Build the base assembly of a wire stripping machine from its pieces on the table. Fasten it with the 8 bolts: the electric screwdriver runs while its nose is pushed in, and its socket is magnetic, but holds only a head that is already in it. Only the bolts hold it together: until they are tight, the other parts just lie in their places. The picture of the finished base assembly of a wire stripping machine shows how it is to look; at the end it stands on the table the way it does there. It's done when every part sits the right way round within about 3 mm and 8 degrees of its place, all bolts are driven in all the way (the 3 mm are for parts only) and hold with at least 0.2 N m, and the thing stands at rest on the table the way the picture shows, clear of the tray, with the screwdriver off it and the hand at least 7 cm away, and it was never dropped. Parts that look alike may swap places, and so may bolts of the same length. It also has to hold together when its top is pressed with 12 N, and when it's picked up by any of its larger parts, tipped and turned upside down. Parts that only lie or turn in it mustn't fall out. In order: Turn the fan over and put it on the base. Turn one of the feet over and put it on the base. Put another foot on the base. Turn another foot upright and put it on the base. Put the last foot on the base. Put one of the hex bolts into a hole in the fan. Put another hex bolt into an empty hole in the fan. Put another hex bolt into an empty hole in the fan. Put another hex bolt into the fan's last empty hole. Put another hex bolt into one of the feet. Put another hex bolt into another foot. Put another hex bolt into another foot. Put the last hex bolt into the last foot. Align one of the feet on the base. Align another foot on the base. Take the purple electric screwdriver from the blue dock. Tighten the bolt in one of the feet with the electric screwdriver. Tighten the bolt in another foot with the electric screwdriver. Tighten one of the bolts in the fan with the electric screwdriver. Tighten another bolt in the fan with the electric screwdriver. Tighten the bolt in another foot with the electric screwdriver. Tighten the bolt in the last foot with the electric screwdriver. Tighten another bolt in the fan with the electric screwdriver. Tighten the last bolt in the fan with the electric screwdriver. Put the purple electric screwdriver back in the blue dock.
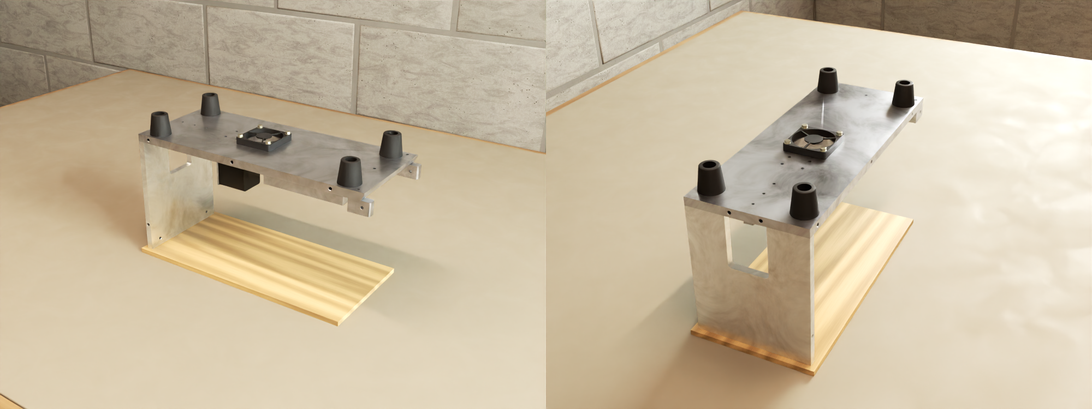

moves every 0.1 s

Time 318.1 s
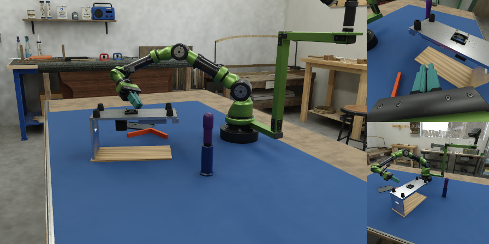C515 R457579593551549429432473432006e500523622

R502480471490509487500
R502480472490508487500
R503481472490507486500
R503482472490507486500
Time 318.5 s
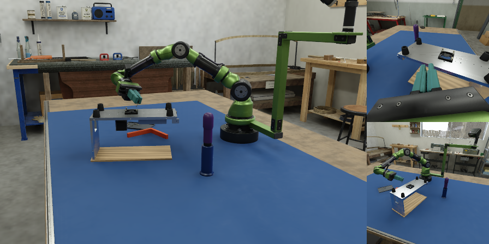C515 R458569578549525416418481446006e500522618

R501483471490507486500
R500486471490506487500e500499494
R500490473490506487500
R500495476492506488500
